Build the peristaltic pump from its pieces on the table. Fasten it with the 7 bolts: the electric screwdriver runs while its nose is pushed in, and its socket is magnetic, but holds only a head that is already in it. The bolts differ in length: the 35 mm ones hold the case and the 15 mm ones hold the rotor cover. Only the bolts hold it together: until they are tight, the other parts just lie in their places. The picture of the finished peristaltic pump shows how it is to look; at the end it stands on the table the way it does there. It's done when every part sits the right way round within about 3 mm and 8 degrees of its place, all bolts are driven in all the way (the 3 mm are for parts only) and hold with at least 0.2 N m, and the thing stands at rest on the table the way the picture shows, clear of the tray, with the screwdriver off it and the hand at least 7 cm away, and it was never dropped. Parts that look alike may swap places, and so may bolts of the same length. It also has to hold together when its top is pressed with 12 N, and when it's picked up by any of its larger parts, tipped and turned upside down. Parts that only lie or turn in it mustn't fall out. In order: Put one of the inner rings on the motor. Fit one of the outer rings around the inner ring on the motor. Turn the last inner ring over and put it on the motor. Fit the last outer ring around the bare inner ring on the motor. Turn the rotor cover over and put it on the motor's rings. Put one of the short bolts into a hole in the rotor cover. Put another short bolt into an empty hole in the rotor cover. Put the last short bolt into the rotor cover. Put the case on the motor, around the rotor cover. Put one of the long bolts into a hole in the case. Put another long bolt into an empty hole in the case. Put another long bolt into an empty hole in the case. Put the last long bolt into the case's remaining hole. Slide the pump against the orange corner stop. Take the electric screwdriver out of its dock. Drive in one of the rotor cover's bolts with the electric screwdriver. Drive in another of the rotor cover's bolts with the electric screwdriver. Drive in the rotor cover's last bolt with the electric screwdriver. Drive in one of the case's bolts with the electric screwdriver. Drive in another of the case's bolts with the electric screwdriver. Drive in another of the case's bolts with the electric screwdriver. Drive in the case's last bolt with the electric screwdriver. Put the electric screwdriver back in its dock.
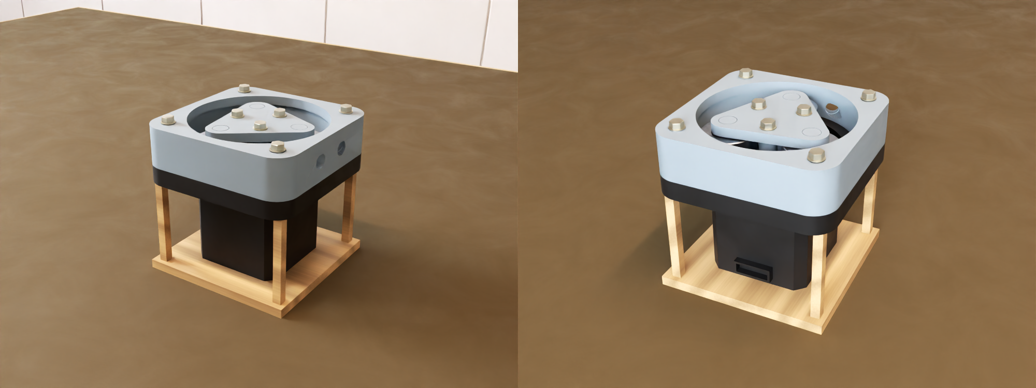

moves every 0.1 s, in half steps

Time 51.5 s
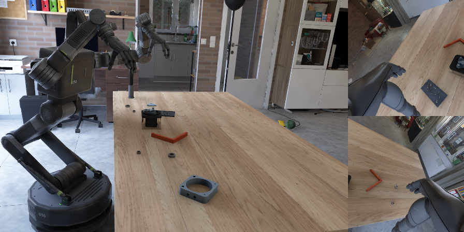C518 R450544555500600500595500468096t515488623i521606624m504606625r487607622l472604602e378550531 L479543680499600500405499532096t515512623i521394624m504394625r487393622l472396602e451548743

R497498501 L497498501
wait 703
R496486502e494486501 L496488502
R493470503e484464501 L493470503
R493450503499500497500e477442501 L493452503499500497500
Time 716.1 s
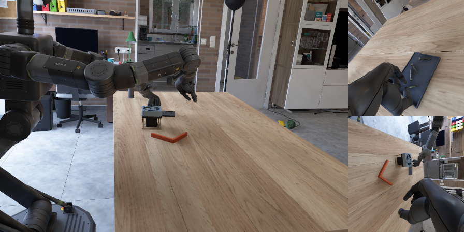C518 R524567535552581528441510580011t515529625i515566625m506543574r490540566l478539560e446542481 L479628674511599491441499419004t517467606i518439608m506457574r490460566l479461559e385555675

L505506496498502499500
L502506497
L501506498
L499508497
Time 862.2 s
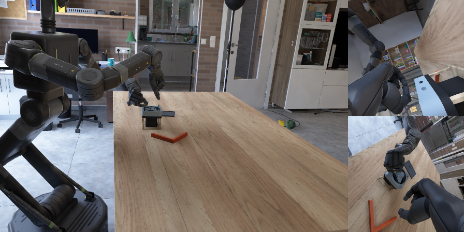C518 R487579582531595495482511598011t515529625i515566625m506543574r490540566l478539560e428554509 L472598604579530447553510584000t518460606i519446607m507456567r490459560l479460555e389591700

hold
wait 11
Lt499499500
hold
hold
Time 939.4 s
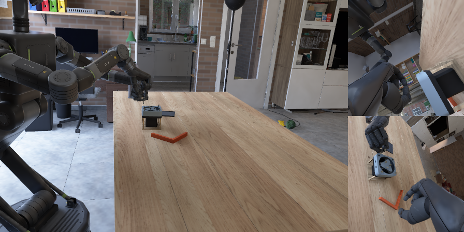C518 R470576573524595480562501578011t515529625i515566625m506543574r490540566l478539560e408555498 L468596623566522428574501567000t518460606i519446607m506455563r490457556l478458551e382572691

L501508498
L501508498
L498506499
hold
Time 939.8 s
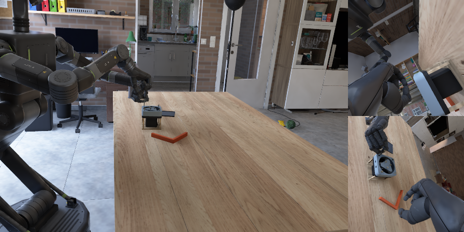C518 R471576573524595480562501578011t515529625i515566625m506543574r490540566l479539560e408555498 L469598623566522428574501567000t518460606i519446607m506455563r490457556l478458551e382573690

L497500498
hold
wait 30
L497500501
L497504501
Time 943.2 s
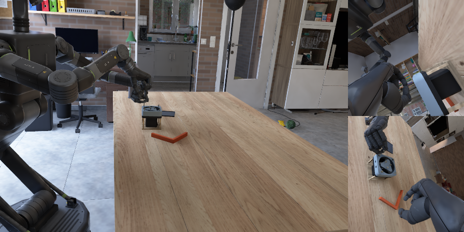C518 R471576573524595480562501578011t515529625i515566625m506543574r490540566l478539560e408555498 L469599624566522428574501567000t518460606i519446607m506455563r490457556l478458551e382574690

hold
hold
L498500499
hold
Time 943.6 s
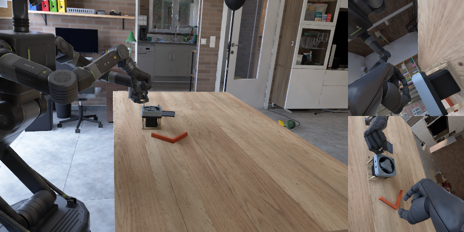C518 R470576573524595480562501578011t515529625i515566625m506543574r490540566l478539560e408555498 L469599624566522428574501567000t517460606i519446607m506455563r490457556l478458551e382574690

hold
hold
hold
hold
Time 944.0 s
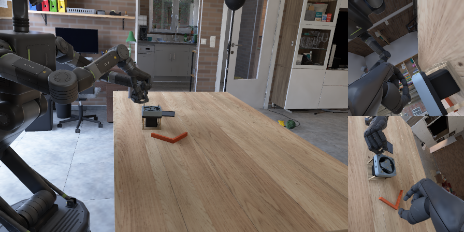C518 R470576573524595480562501578011t515529625i515566625m506543574r490540566l479539560e408555498 L469599624566522428574501567000t517460606i519446607m506455563r490457556l478458551e382574690

hold
hold
hold
hold
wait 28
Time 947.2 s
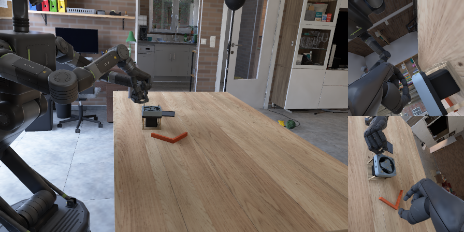C518 R470576573524595480562501578011t515529625i515566625m506543574r490540566l478539560e408555498 L469599624566522428574501567000t517460606i519446607m506455563r490457556l478458551e382574690

L498496499
hold
L497494498
hold
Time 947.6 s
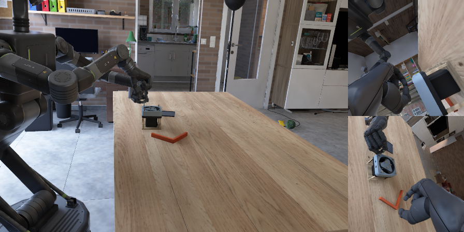C518 R471576573524595480562501578011t515529625i515566625m506543574r490540566l478539560e408555498 L469599624566523428574501567000t517460606i519446607m506455563r490457556l478458551e382574690

hold
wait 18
Lt502497499
hold
hold
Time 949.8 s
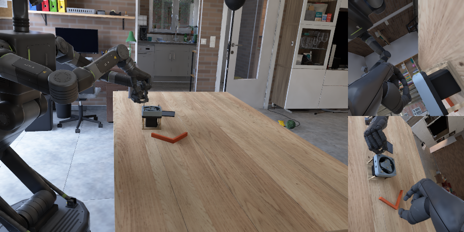C518 R471576573524595480562501578011t515529625i515566625m506543574r490540566l478539560e408555498 L469599624566522428574501567000t518460606i519446607m506455563r490457556l478458551e382574690

Lt500496498
hold
hold
hold
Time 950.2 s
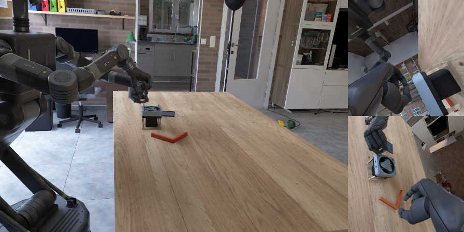C518 R471576573524595480562501578011t515529625i515566625m506543574r490540566l478539560e408555498 L469599624566522428574501567000t518460606i519446607m506455563r490457556l478458551e382574690

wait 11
L498500499
L498504499
hold
hold
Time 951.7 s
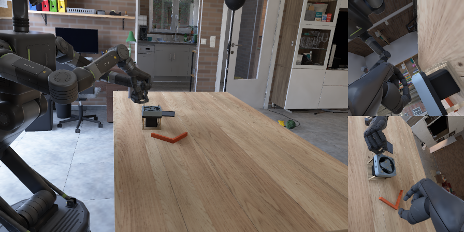C518 R470576573524595480562501578011t515529625i515566625m506543574r490540566l478539560e408555498 L469599624566522428574501567000t518460606i519446607m506455563r490457556l478458551e382574690

hold
hold
hold
hold
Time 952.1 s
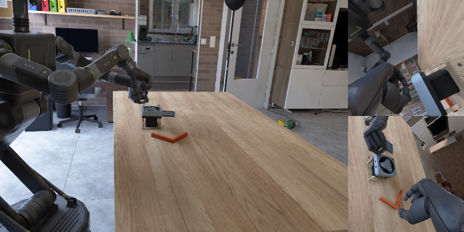C518 R471576573524595480562501578011t515529625i515566625m506543574r490540566l478539560e408555498 L469600624566522428574501567000t518459606i519447607m506455563r490457556l478458551e382574690

Lt501496498i501504498
hold
hold
hold
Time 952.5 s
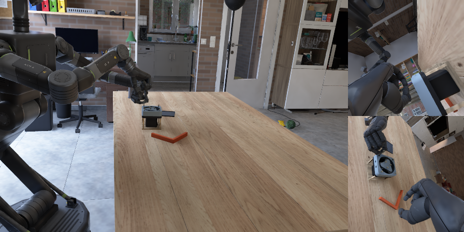C518 R470576573524595480562501578011t515529625i515566625m506543574r490540566l478539560e408555498 L469600624566522428574501567000t518459606i519447607m506455563r490457556l478458551e382574690

hold
hold
hold
hold
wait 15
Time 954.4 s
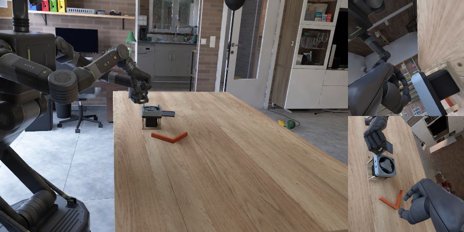C518 R470576573524595480562501578011t515529625i515566625m506543574r490540566l478539560e408555498 L469600624566522428574501567000t518459606i519447607m506455563r490457556l478458551e382574690

hold
hold
hold
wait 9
L498496499
